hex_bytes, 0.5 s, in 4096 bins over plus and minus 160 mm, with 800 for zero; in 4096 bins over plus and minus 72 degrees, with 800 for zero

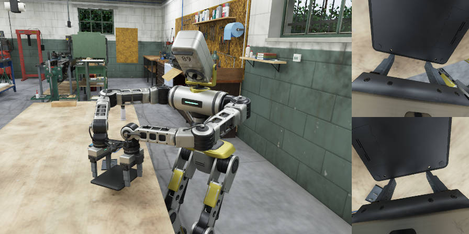R -317 564 1074, -2 100 2, -42 1 -91, 80. L -163 562 1004, 5 100 -2, 42 0 91, 80. Base. Camera 1395, 1 28 96, 100 -2 0

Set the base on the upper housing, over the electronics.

B666848117FB7FE89845F4BB8B58097FE7FE899462800800800
